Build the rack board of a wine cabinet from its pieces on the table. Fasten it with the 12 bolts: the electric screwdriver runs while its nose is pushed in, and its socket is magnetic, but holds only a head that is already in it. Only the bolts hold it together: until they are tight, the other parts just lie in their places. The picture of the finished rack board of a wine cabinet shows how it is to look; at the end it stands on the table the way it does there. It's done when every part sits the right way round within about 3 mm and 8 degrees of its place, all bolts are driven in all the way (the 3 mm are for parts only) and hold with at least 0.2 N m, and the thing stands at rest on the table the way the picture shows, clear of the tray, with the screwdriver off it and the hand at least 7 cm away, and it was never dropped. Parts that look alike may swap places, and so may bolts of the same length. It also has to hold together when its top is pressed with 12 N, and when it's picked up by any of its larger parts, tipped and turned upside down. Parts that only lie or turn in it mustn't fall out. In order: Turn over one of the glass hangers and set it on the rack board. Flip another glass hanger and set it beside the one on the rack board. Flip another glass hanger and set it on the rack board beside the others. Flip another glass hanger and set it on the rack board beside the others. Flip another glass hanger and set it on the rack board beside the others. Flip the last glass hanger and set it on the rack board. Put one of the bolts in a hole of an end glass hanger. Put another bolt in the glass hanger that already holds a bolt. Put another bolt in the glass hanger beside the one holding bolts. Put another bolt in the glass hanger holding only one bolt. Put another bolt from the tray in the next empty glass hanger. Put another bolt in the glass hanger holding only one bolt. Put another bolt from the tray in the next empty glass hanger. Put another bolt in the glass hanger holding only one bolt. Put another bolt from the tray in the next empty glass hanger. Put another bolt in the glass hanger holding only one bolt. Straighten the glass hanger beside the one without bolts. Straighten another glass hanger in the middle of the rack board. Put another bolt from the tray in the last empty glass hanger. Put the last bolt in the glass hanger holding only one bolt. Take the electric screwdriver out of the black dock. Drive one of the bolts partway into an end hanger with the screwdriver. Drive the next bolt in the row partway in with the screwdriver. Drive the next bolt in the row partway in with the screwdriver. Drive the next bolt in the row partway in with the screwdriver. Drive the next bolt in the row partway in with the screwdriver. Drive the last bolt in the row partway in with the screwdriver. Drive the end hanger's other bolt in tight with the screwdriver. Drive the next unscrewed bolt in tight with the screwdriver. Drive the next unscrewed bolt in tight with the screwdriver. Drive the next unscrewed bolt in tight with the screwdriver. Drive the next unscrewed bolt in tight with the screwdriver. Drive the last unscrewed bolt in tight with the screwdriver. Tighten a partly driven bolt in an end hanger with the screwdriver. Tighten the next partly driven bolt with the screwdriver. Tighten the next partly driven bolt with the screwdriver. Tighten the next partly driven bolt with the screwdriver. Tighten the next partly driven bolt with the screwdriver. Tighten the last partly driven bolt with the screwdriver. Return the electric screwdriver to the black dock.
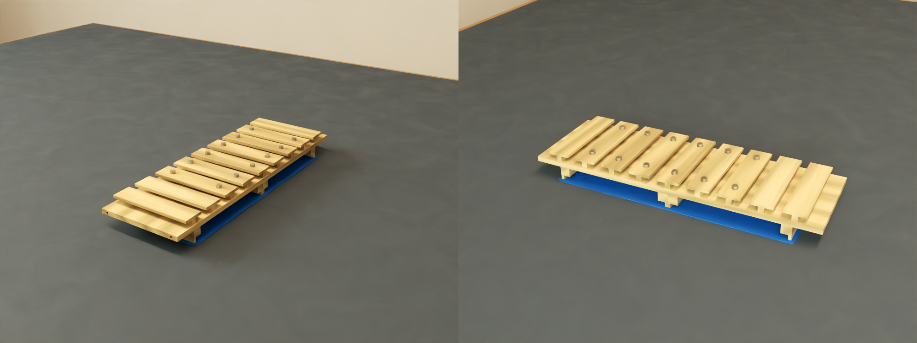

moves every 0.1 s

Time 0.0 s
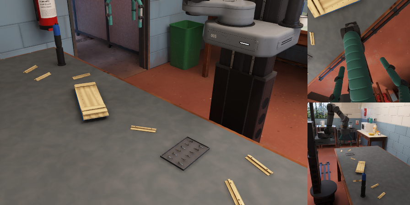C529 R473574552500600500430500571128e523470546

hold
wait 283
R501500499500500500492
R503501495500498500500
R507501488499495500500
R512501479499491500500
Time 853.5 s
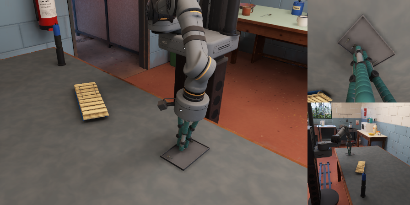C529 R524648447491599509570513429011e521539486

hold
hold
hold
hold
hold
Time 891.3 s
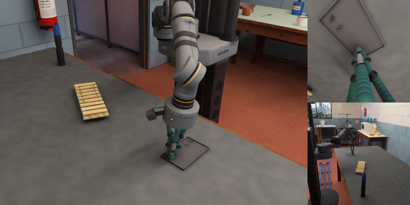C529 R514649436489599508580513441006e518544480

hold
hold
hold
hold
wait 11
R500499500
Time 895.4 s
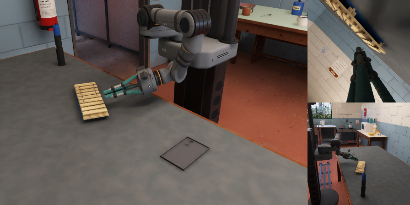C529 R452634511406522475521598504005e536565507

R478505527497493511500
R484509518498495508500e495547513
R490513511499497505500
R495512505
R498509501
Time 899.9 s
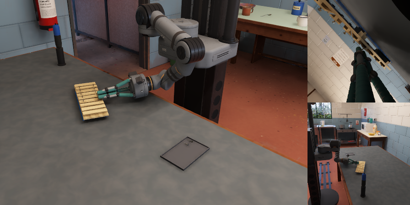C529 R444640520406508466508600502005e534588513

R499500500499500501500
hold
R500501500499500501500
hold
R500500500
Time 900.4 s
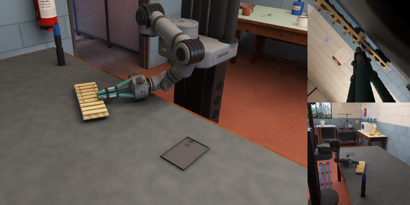C529 R444640520406506466506600501005e534590514

hold
hold
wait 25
R500500500501500499500
R499500500503500498500
R499500500503500497500
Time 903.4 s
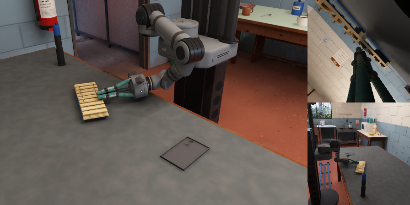C529 R444640520406509466509600504005e534588513

hold
hold
hold
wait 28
R500499500
R500498500499500501500
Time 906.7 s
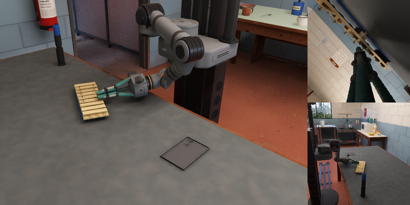C529 R444639520406510466510599504005e533587512

hold
R500500500499500501500
hold
hold
hold
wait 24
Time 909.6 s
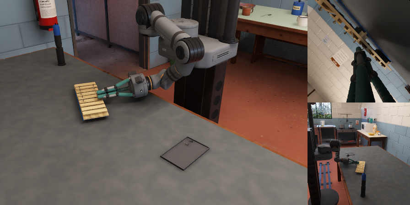C529 R443639520406509466508600503005e533588513

R500499500501500499500
R499499500502500499500
hold
R500500500
hold
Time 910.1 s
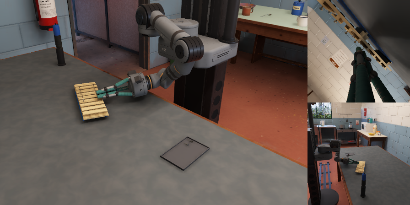C529 R443639520406510466509599505005e533587512

hold
hold
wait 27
R501501500
hold
hold
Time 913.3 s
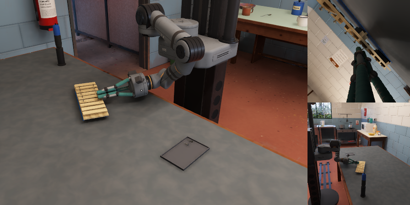C529 R444639520406510466509599505005e534587513

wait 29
R500501500
R500503500
R500503500
hold
hold
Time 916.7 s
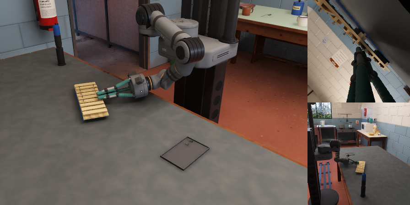C529 R444640520406510466509599504005e534588513

hold
hold
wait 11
R500500500500500500514
R500500500500500500503
hold
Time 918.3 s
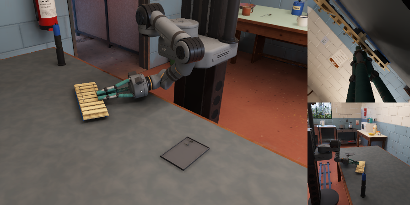C529 R444640520406510466509599505016e534588513

hold
hold
hold
hold
hold
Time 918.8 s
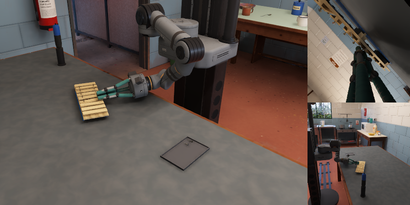C529 R444640520406510467509599505009e534588512

hold
hold
hold
hold
hold
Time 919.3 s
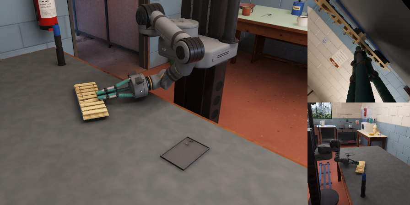C529 R444640520406510466509599505009e534588513

hold
hold
hold
R500499500
hold
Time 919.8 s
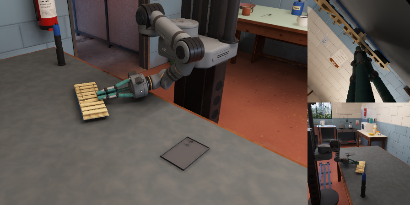C529 R444640520406510466509599505009e534588513

hold
hold
hold
hold
hold
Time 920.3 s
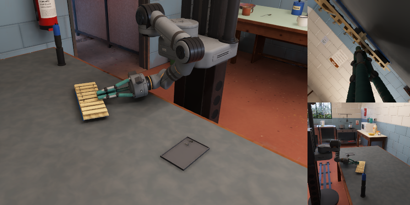C529 R444640520406510466509599505009e534588513

R500500500500500500504
hold
hold
hold
hold
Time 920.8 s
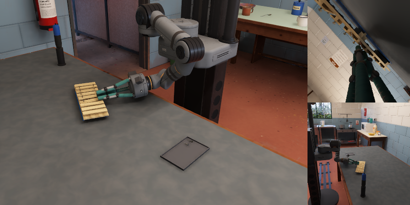C529 R444640520406510466509599505013e534588513

hold
hold
hold
hold
hold
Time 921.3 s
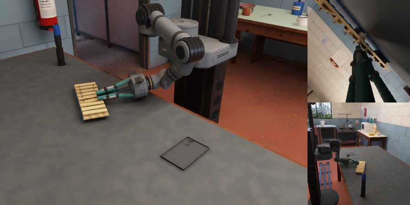C529 R444640520406510466509599505013e534588513

hold
hold
hold
hold
hold
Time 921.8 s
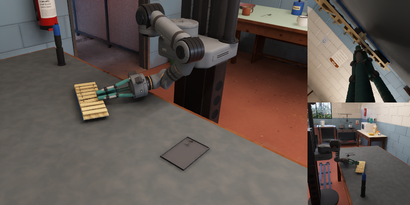C529 R444640520406510466509599505013e534588513

hold
hold
hold
hold
hold
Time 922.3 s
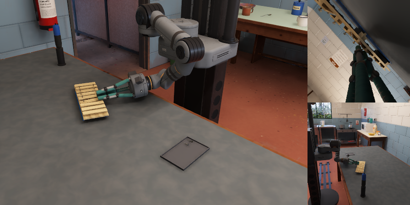C529 R444640520406510466509599505013e534588513

hold
hold
hold
hold
hold
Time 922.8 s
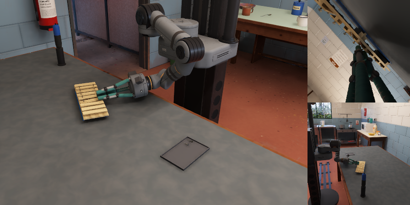C529 R444640520406510466509599505013e534588513

hold
hold
hold
hold
hold
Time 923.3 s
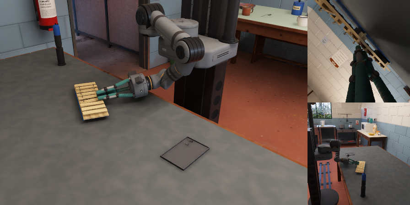C529 R444640520406510466509599505013e534588513

hold
hold
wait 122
R500498500
R500494499
R501491499
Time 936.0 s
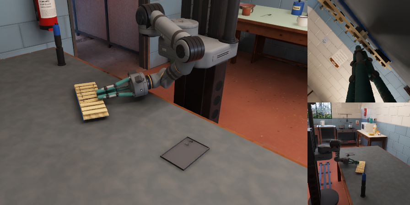C529 R444638520406510466509599505013e534587512

R501488500
R500483501
R499480500500502500540
R499480499500506498540e491465491
R499482498501512497540e481450490
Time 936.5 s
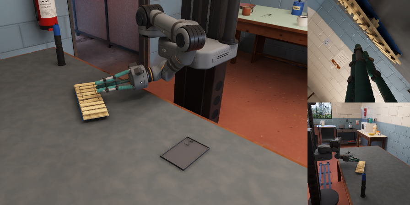C529 R444629519405513472512599505026e533576510

R499485498501520495540
R500491496500527493540
R501497494500532492540
R499499495499535491540
R498500496498535490540
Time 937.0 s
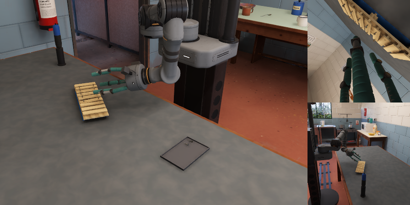C529 R443626517408528527527596493071e515548498

R497500496496535491540
R497500496495535492540
R496501496494535492536
R495501496493535493500e454503500
R495501496492535494500
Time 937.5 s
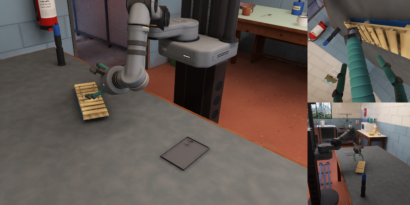C529 R442625515448545573527589464115e490543493

R495502497491535495500
R496502497490536497500
R496501498490536498500
R495501499490535499500
R495501500490535501500
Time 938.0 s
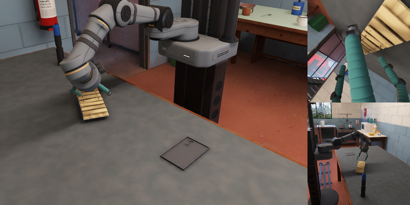C529 R440626513505562578498578438120e467550496

R496502500491535502500
R497502500491536503500
R497501499491536505500
R497500500492536506500
R498500501492536507500e476484539
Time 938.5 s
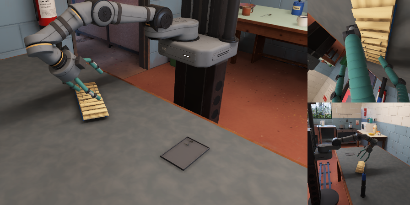C529 R439626512543575549450566443120e450553510

R498501501493536507500
R499500501494536508500
R500500499495537509500
R500501499496537510500
R499501499497536511500
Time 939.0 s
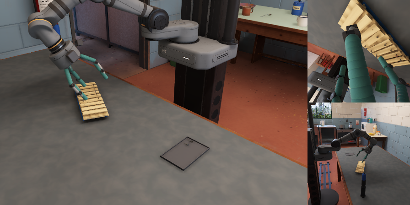C529 R438627512549587509415550485120e445536529

R499500499499536511500
R500500498500536510500
R500500498501536510500
R500501498503536510500
R500501498505535509500
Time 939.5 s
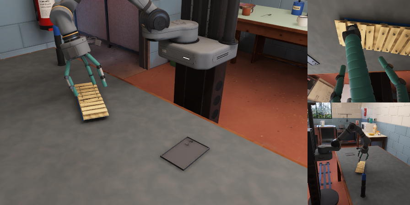C529 R438628511529594484417533546120e455519540

R501501498506535509500e528480496
R501501498507534508500
R501500497507530506500
R500501498506524504500
R500501499505517503500
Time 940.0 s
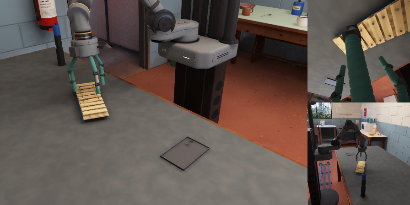C529 R439628510509598485452518586120e467512537

R500501499503510502500
hold
R500500500501501500500
hold
hold
